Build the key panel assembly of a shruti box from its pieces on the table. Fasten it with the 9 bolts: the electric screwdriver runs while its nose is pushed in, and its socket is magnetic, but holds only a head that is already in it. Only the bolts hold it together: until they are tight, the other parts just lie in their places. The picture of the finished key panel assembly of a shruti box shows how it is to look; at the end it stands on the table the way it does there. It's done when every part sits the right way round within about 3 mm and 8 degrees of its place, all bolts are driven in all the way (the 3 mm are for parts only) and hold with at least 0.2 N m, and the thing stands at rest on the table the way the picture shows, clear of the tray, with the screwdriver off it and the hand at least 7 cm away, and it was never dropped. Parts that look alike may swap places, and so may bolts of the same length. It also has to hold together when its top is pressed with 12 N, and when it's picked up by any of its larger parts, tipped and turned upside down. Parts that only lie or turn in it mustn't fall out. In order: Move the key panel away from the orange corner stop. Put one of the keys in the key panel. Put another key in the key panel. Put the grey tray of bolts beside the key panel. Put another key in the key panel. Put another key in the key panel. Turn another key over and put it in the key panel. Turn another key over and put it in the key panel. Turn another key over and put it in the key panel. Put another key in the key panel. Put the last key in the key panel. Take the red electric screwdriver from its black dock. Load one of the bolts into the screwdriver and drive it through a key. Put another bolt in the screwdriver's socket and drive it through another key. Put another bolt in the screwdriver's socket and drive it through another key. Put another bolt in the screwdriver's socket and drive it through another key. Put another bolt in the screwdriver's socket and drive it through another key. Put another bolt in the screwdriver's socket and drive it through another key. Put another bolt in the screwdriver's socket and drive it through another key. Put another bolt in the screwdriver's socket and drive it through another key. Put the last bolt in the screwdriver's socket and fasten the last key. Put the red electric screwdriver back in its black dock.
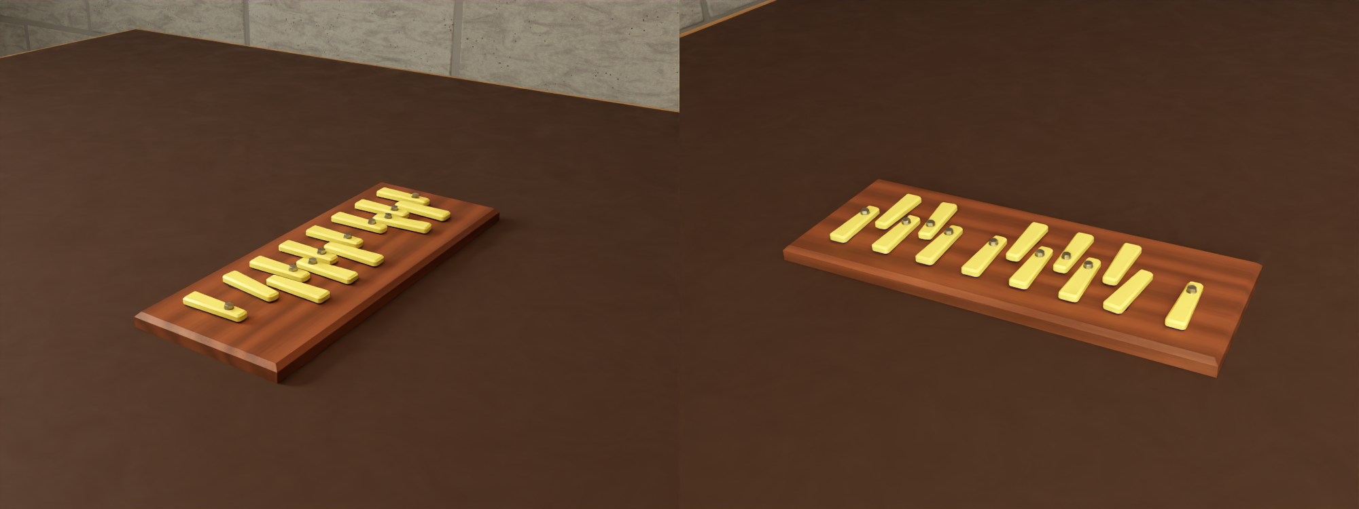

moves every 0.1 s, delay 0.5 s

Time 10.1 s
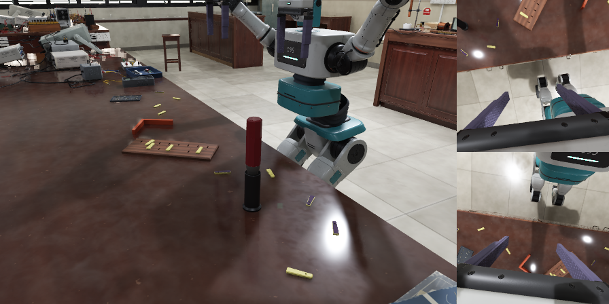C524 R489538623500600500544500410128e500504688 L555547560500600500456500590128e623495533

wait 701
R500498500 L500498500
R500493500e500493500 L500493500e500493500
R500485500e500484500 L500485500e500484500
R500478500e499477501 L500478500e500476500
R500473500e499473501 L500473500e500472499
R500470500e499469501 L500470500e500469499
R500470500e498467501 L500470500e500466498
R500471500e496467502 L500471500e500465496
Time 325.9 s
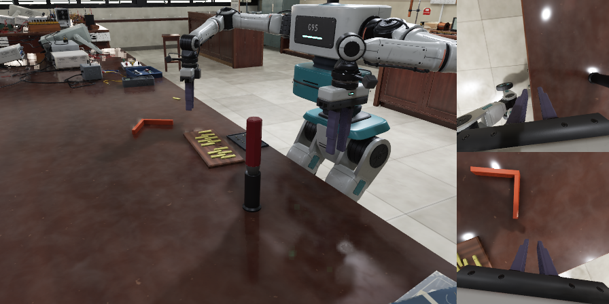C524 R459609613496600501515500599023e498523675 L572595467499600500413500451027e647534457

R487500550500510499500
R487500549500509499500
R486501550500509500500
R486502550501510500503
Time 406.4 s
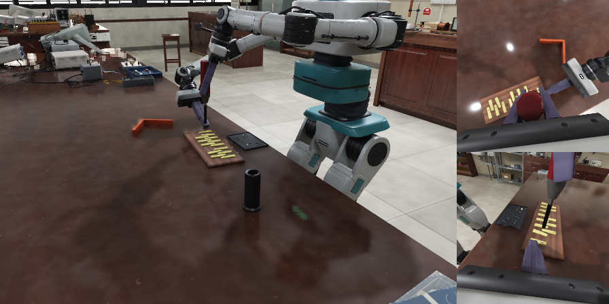C524 R480615571539558429413500451000e504556671 L479578557464593499485496599033e550520500

R518500491529510510497 L527495461507495502500
R518499492526512509500 L527494462506495501500
R515499493517521505500 L527493463506494501500
R513499493508529501500 L527492464506494502500
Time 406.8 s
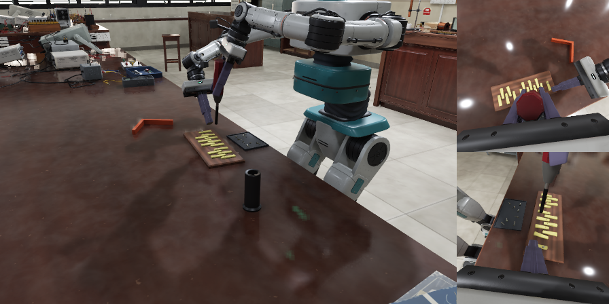C524 R484611568525580446409500459009e500546671 L491575541461592504477486596033e563521480

R513500493504532500500 L528492464506495502500
R514500493503532499500 L528491463506495501500
R515501493502532499500 L528492462506494501500
R514502492502532499500 L528492462506494502500
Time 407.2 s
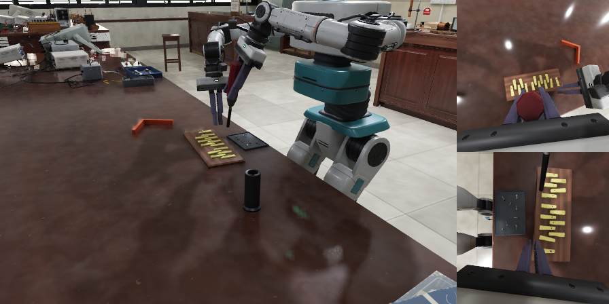C524 R492611564505598481404500474009e492538651 L503573524458590510470476592033e582524464

R514503492502532498500 L528493464506494502500
R513503493503532498500 L527494465506495502500
R514503493503532498500 L524494468505495501500
R515502492502532498500 L521494472504496501500
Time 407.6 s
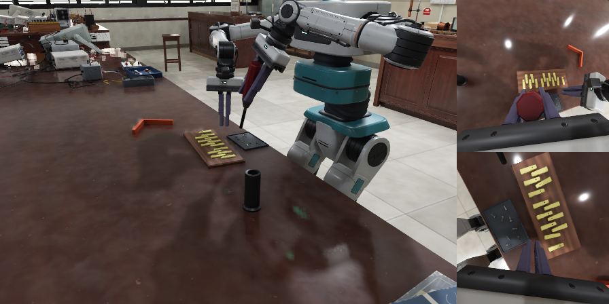C524 R498611560498599490402500519009e491538642 L515570508454588515464466587033e605526455

R515502492501533498500 L515495481503497501500
R514502492501532498500 L508497489
R511503494501528498500 L503498495501499500500
R509504496501522498500 L501499498
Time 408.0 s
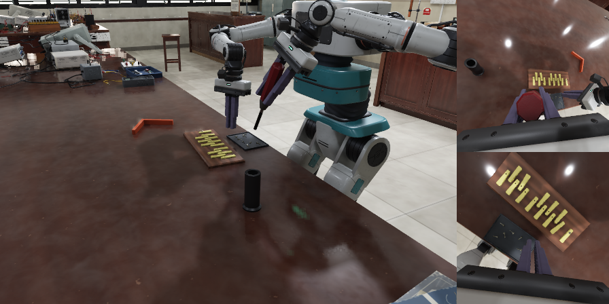C524 R504612557496600495422500562009e492540634 L527567492450584519458457580033e629527453

R506508498500512499500
R504509499
R501506500
R500502500
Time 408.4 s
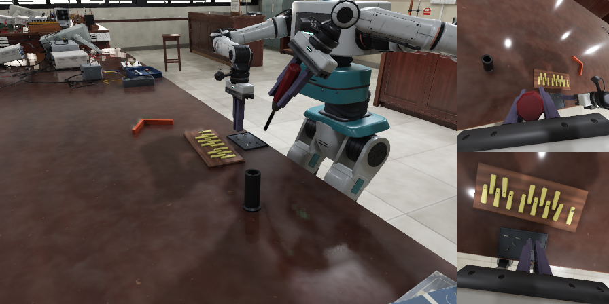C524 R510613553498600499460500592009e493543627 L534565483447583520455453576033e641526455

hold
hold
hold
hold
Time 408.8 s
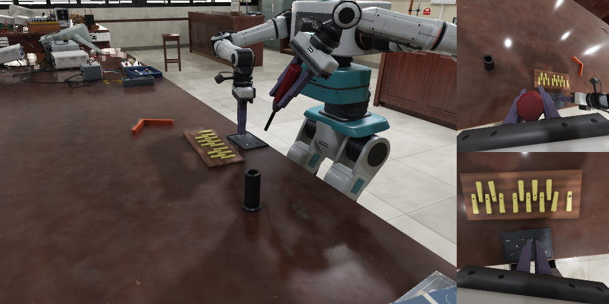C524 R513616552499600500480500598009e494546625 L534565483447582521455452575033e641526455

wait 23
R500502500500501500500
R501506499500502500500
R501509499500502500500
R501509499500502500500
R500508499
R500508500
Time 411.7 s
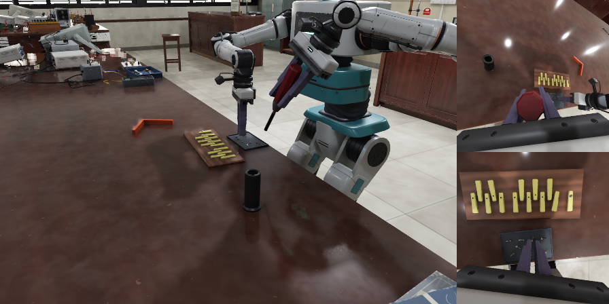C524 R513616552499600500479500598009e494546625 L534565483447582521455452575033e641526455

R500506500
hold
R500502500500500500491
hold
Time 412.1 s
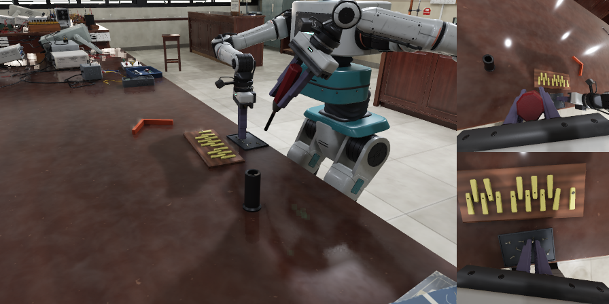C524 R513620552499600500483500598009e495548625 L534565483447582521455452575033e641526455

hold
hold
hold
hold
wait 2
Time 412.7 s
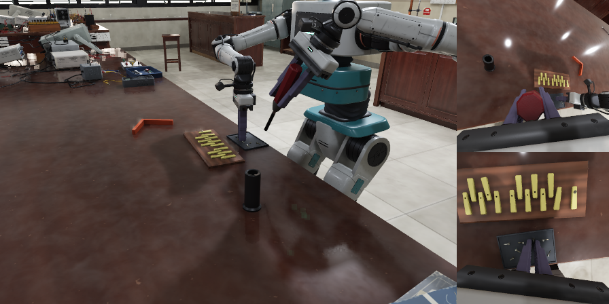C524 R513621552499600500483500598009e495549625 L534565483447582521455452575033e641526455

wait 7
R501500501
R501494500
R501488500500498500500
R500484499500493501500e497487498
R500485499500485501500
R500490499499477501500
R500495500499471502500
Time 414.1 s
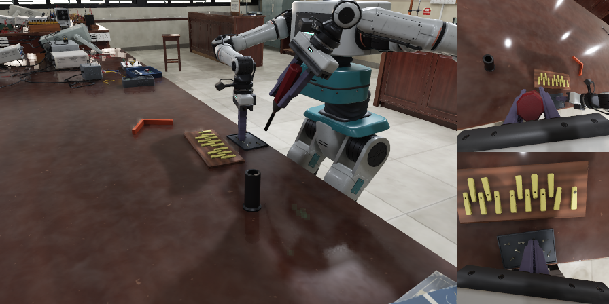C524 R513621552499600500483500598002e495549625 L534565483447582521455452575033e641526455

R499497500499469503500
R499496499498469502500
R500496499498469501500
R500496499498469501500
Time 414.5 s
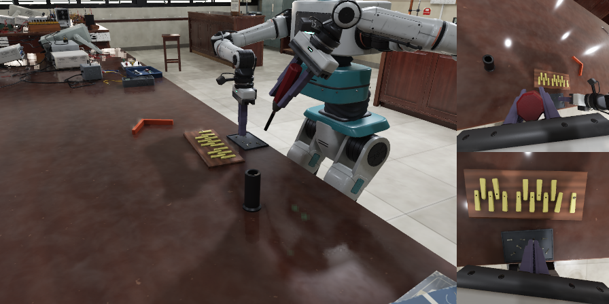C524 R513616551498600500471500596002e494544624 L534565483447582521455452575033e641526455

R501496499498469502500
R501496499498469501500 L500499502
R500497500497469501500 L499499507
R500498500497469500500 L497499515
